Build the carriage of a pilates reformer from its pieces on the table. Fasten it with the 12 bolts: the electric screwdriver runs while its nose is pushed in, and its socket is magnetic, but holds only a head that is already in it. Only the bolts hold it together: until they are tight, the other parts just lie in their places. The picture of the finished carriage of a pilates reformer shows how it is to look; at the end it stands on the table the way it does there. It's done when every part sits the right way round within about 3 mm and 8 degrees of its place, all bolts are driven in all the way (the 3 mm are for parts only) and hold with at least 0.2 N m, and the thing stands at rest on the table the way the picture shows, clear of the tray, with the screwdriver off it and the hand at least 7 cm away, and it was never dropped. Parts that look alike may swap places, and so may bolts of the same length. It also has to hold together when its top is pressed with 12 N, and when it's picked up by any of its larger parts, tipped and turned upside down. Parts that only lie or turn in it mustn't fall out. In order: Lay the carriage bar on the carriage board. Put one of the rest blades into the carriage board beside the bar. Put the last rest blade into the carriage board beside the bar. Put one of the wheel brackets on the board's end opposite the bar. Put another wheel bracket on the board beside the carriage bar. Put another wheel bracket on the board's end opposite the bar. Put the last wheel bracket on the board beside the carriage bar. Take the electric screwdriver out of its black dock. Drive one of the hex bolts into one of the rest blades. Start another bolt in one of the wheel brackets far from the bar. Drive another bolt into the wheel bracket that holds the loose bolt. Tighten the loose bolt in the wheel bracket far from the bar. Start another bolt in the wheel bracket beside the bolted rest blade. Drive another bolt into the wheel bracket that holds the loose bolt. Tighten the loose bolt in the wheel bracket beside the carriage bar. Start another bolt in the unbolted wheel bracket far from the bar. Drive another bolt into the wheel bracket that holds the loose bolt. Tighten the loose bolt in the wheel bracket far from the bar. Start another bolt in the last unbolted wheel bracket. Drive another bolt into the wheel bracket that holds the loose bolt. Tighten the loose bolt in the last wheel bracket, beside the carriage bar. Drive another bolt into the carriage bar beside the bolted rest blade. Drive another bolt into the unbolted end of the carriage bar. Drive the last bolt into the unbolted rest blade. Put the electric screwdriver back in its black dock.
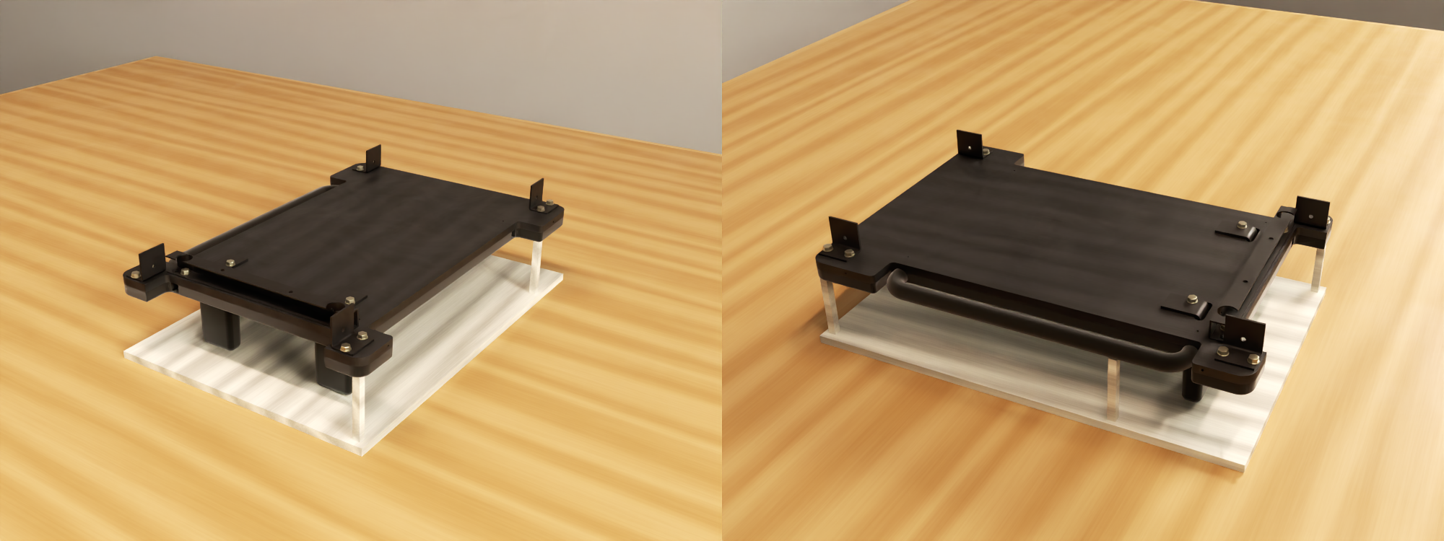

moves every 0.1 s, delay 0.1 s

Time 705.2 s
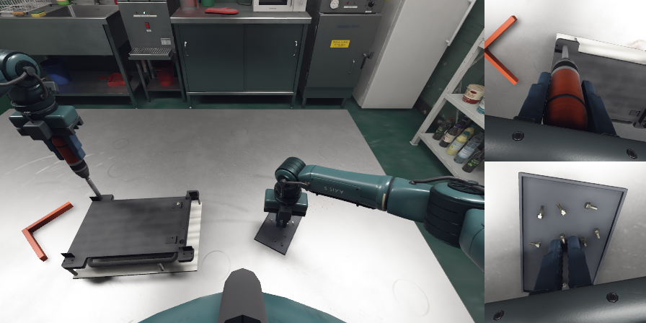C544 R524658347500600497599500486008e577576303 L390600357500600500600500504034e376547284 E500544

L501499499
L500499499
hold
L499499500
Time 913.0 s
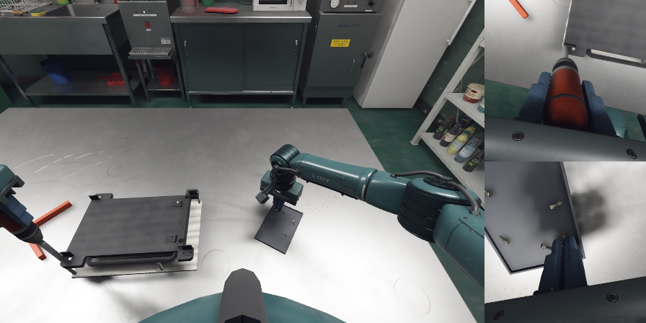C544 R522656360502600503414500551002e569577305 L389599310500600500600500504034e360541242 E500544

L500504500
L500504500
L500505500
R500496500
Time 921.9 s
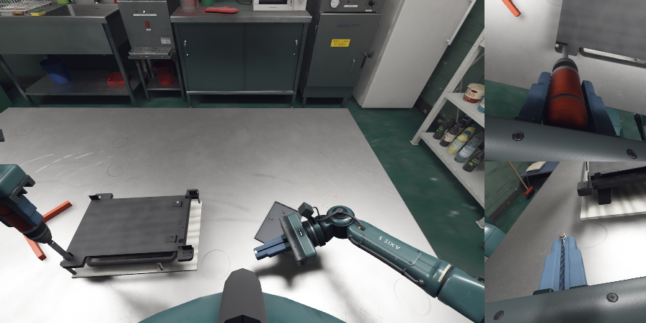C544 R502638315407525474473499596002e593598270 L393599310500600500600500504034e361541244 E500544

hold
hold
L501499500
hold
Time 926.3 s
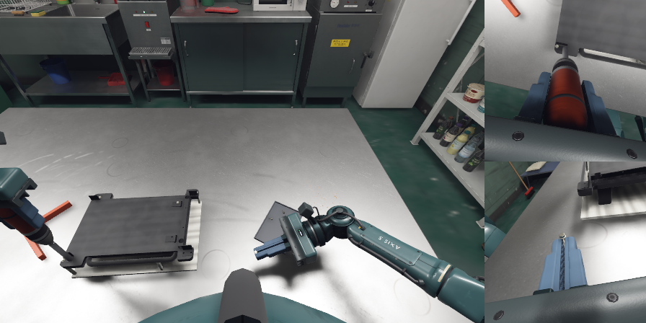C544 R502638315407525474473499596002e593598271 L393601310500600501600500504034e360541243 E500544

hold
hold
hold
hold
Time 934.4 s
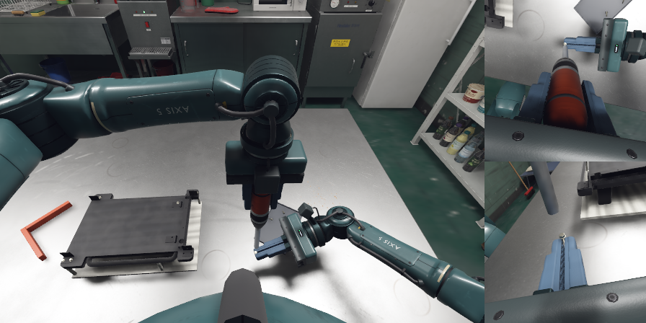C544 R502639315407525474473499596002e593599270 L503589314500600501600500504034e428544314 E500544

L500511499
L500511499
L500509500
L500506500
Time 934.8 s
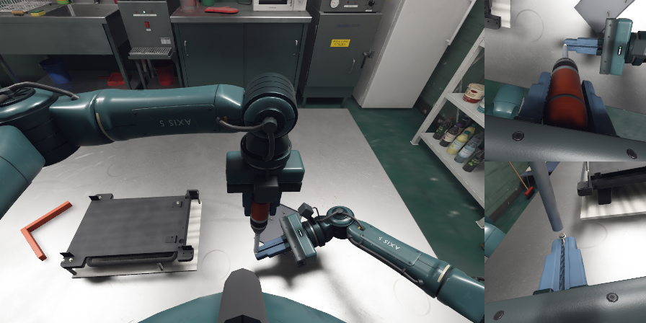C544 R502639315407525474473499596002e593599270 L503594313500600501600500504034e428546314 E500544

L500504500
L500503500
hold
R500499500
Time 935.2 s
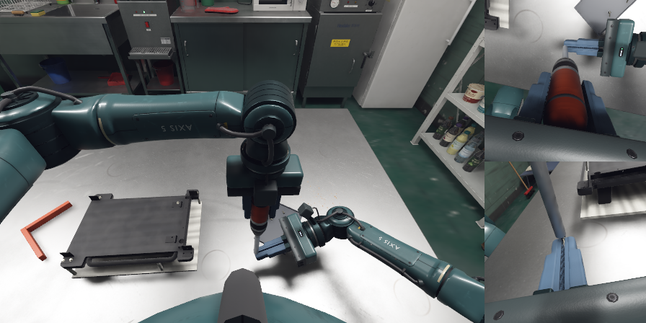C544 R502639315407526474473499596002e593599270 L503596314500600501600500504034e428547314 E500544

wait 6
L499500501
hold
L499500501
hold
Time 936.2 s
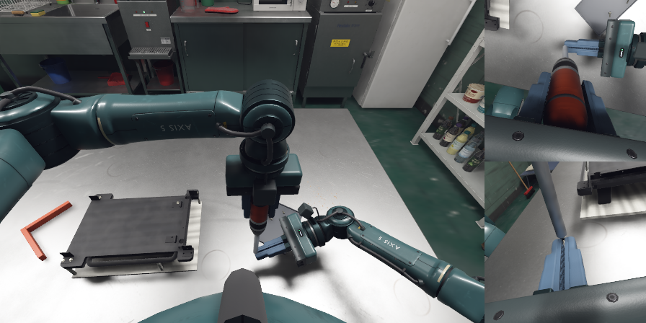C544 R502639315407526474473499596002e593599270 L502596314500600500600500504034e428547314 E500544

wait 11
L500501500
L500502499
L500504499
R500498500 L500505499
R500498500499500502500 L500505499
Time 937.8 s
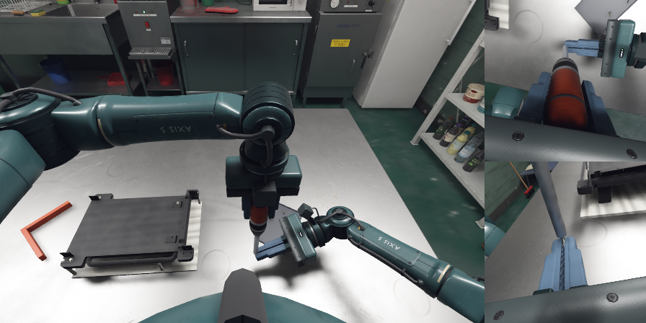C544 R502639315407526474473499596002e593599270 L502597314500600501600500504034e427548314 E500544

R499497501499500504500 L500504499
R499497501499500506500 L500504500
R499497500498500509500
R498497499497500511500
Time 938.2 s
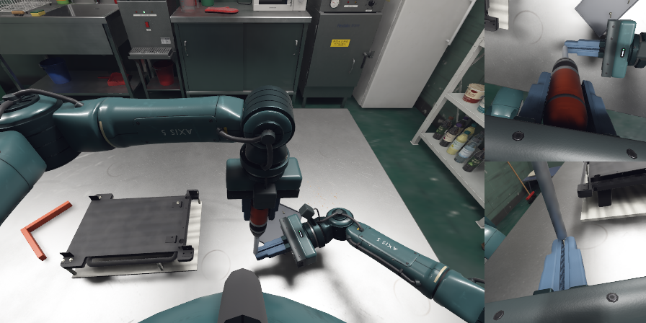C544 R502639315405518474473499596002e591600270 L502598314500600501600500504034e428548314 E500544

R498497499497500512500
R499496499497500511500
R499496500497500510500
R499497500498499508500
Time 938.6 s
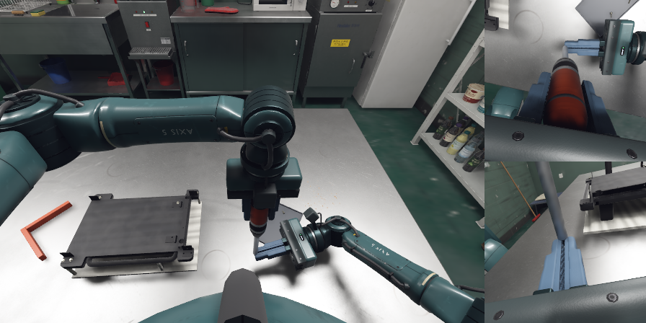C544 R501638315404503474474499596002e586604269 L503597314500600501600500504034e428548314 E500544

hold
R500498500500500501507
hold
L500501499
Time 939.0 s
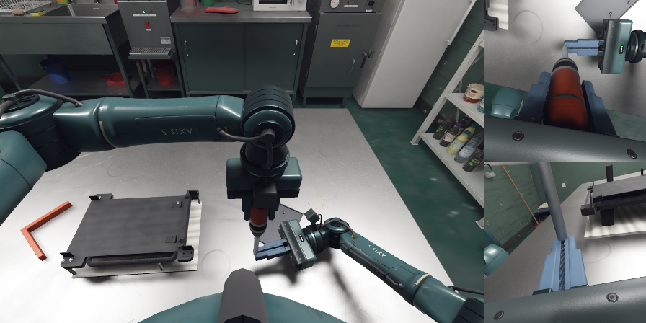C544 R501638315404500473473499596002e585604269 L503597314500600501600500504034e428548314 E500544

L500499500
L500498500
R500499500500500501507 L500497500
L500498500
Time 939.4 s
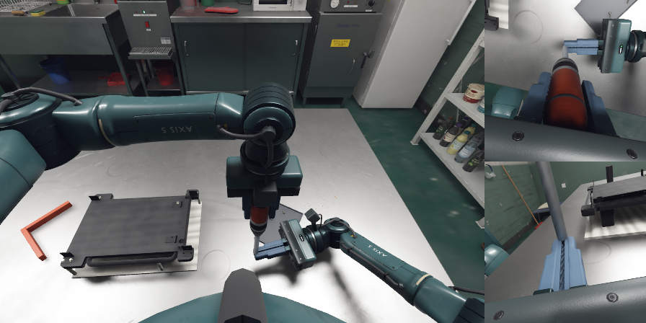C544 R501638315404499473473499596002e585604269 L503596314500600501600500504034e428547314 E500544

R500500499500500500507
hold
hold
hold
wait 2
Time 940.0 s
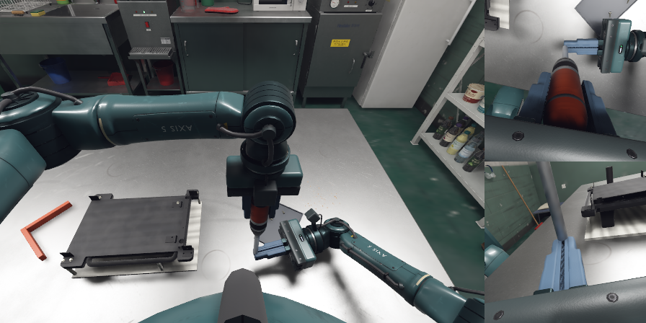C544 R501638315404499473473499596002e585604269 L503596314500600501600500504034e428547314 E500544

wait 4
R500500500
R500501500500500500515
R500501500500500500510
R500500500
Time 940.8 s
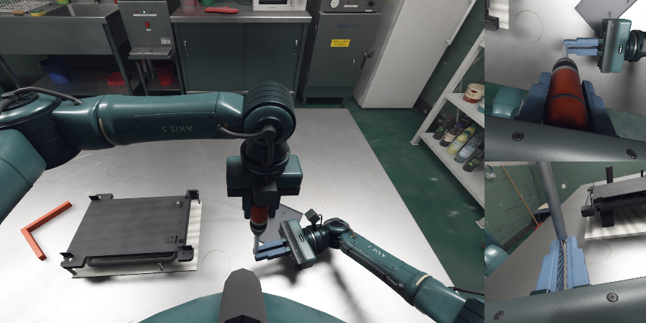C544 R501638315404499473473499596012e585604269 L503596314500600501600500504034e428547314 E500544

hold
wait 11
R502500500 L499497500
R510500503 L498491500
R517496507503498499500 L492487501
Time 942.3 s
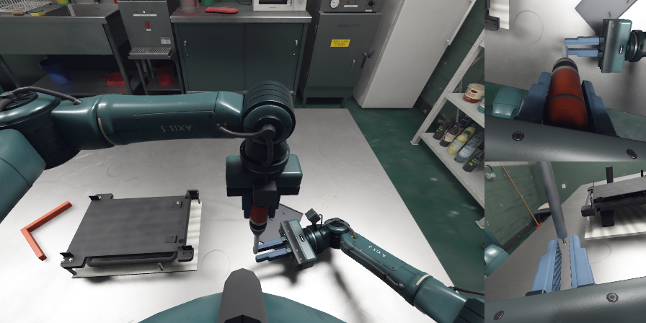C544 R503638315404499473473499596012e585604269 L502595314500600501600500504034e427547314 E500544

R517486510512492497500 L478489501
R513477512521487495500 L464493501
R509470514526484493500 L455494501
R508469515529483492500 L453494501
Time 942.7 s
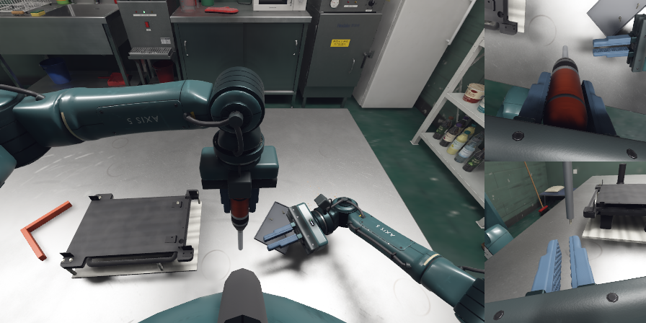C544 R509629320410515460457476587012e589597278 L489592314501600501600499504034e414545311 E500544

R507473517531483491500 L452493501
R507479519531483490503 L452493501
R508485522530483489500 L454494501
R508491524529483489497 L462497500
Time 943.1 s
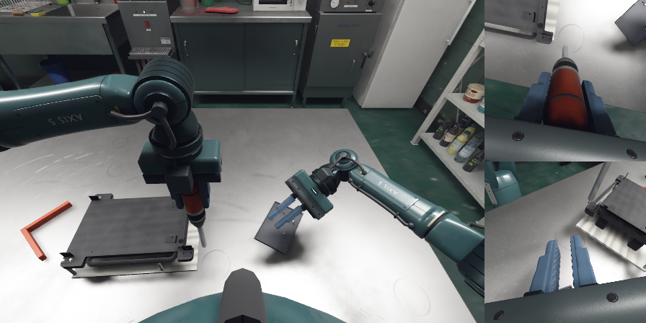C544 R512620328426548453433451555015e590586289 L468589314501600501600499504034e395545302 E500544

R510496525529481489500 L477504500
R511502526528481489500 L491508500
R512507528527480488500
R512512528527479485500
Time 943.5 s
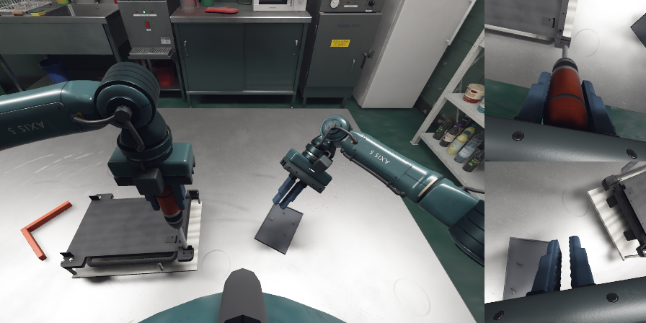C544 R517621340449577461415449510011e586577298 L462591314500600501600500504034e389546298 E500544

R512521528527479482500
R513532529528478480500
R513540529527477480503
R510543526524478481500
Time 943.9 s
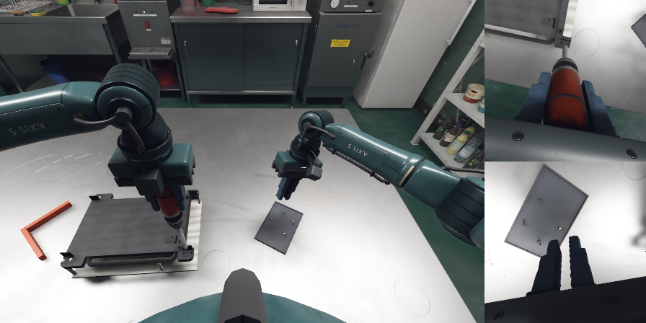C544 R523634352484598486409480464013e580573303 L462591314500600501600500504034e389546298 E500544

R506540518517484486497
R503534511511490492500
R502528504505496497500
R500521500501499499500
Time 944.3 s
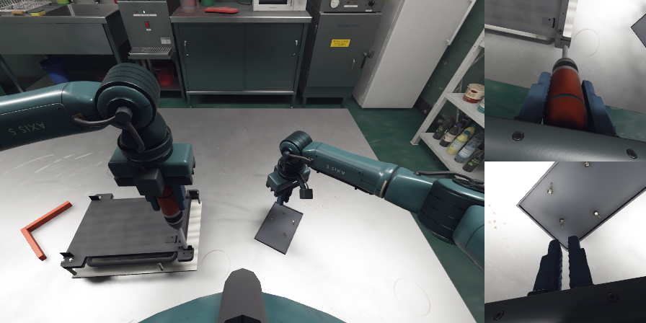C544 R525647358499600502415500447009e576576303 L462591314500600501600500504034e389546298 E500544

R499510499
hold
hold
hold
hold
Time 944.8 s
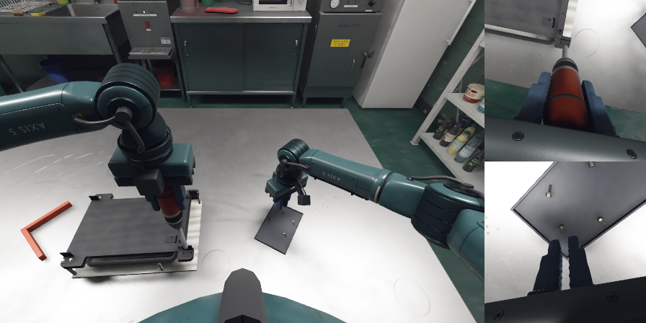C544 R525651358499600502415500447009e574578303 L462591314500600501600500504034e389546298 E500544

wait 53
R501501500 L500500500
R501505500 L496503500
R502509499 L492506500
R501509499 L492508500
R501508500501499500500 L496510499
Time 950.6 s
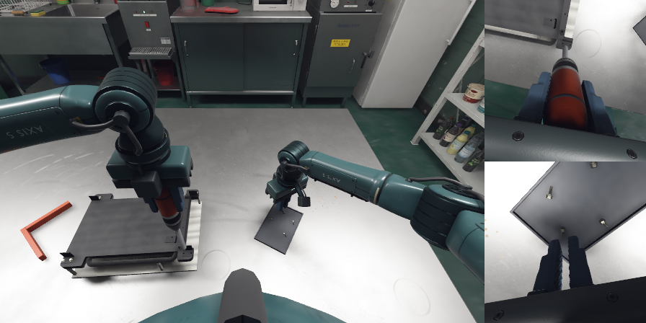C544 R525653358499600502415500447009e574578303 L460593314500600501600500504034e388547296 E500544

R500506501 L499510500
R500505500500500500500 L500508501
R499504500 L500506501
R500504500 L500504500
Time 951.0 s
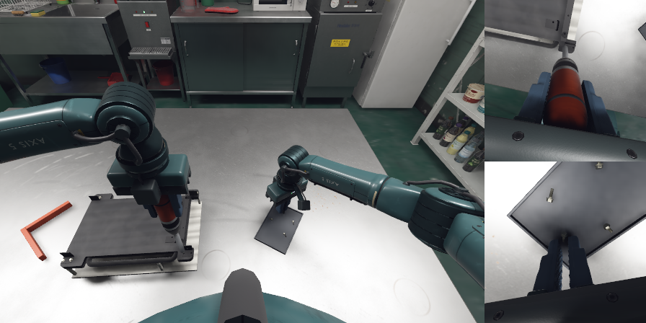C544 R525656358499600503415501447009e573579302 L459598315500600501600500504034e387549295 E500544

R501503500 L500502500
hold
L500499500
hold
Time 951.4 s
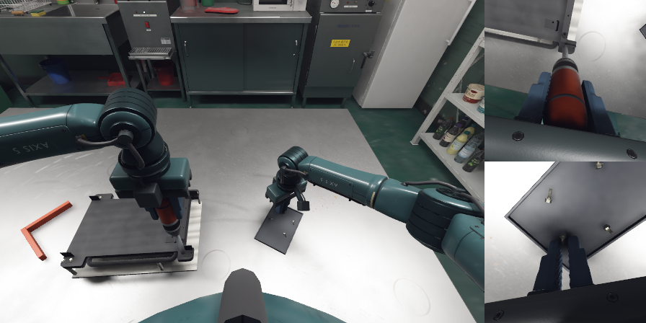C544 R525657358499600503415500447009e573580302 L459599315500600501600500504034e387550295 E500544

hold
hold
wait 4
L500500501
L500501501
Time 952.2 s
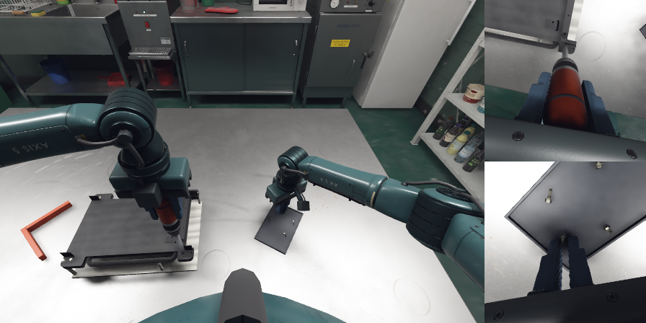C544 R525657358499600503415500447009e573580302 L459599315500600501600500504034e387549295 E500544

hold
L501500500
hold
hold
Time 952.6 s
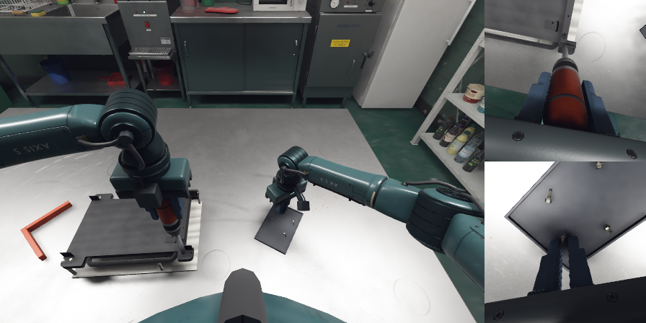C544 R525657358499600503415500447009e573580302 L459599315500600501600500504034e387550296 E500544

L500500500
hold
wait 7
R501503500500500500497
L500501500
